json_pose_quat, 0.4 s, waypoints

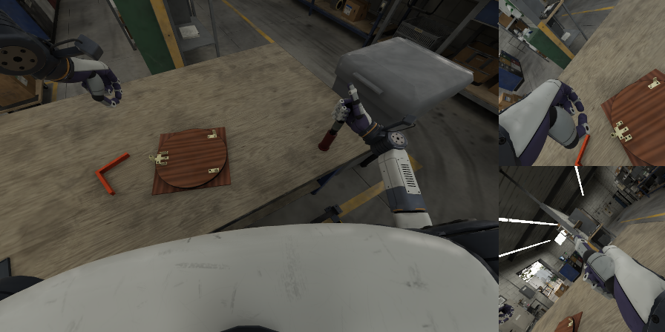R 526 -333 217, 21 97 10, 96 -23 17, 0, tips 67 94 80, 22 35 63, 5 32 58, -12 28 54, -27 35 66. L 540 299 291, 0 0 -100, -100 0 0, 0, tips 18 -37 107, 19 -57 108, 6 -43 74, -10 -41 66, -21 -39 60. Base. Camera 116 -9 603, 49 -6 -87, -13 -99 0
{"right": {"position": [0.526, -0.333, 0.217], "rotation": [0.414, -0.486, -0.462, -0.615], "gripper": 0.000, "thumb": [0.067, 0.094, 0.080], "index": [0.022, 0.035, 0.063], "middle": [0.005, 0.032, 0.058], "ring": [-0.012, 0.028, 0.054], "little": [-0.027, 0.035, 0.066]}, "left": {"position": [0.540, 0.299, 0.291], "rotation": [0.001, -0.707, 0.707, 0.001], "gripper": 0.000, "thumb": [0.018, -0.037, 0.107], "index": [0.019, -0.057, 0.108], "middle": [0.006, -0.043, 0.074], "ring": [-0.010, -0.041, 0.066], "little": [-0.021, -0.039, 0.060]}, "base": [0.000, 0.000, 0.000]}

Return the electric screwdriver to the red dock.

{"right": {"position": [0.525, -0.333, 0.212], "rotation": [0.413, -0.487, -0.464, -0.614], "thumb": [0.064, 0.096, 0.080], "index": [0.022, 0.036, 0.061], "middle": [0.005, 0.036, 0.056], "ring": [-0.012, 0.030, 0.050], "little": [-0.027, 0.035, 0.063]}, "left": {"position": [0.539, 0.299, 0.292], "little": [-0.021, -0.039, 0.059]}}
